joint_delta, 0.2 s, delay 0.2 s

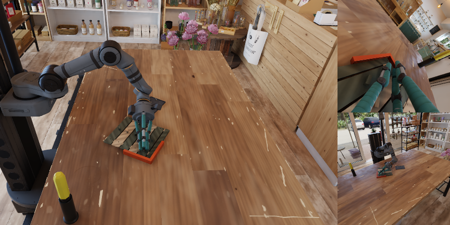R joints 22 -25 57 96 -104 87 -144, 613 -311 37, 3 -94 -35, 1 -35 94, 15. Torso joints 584. Base. Camera 624 -1090 802, 9 80 -60, 100 -6 6

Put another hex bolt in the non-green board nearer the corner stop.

R491496424498567490531500 B500500500
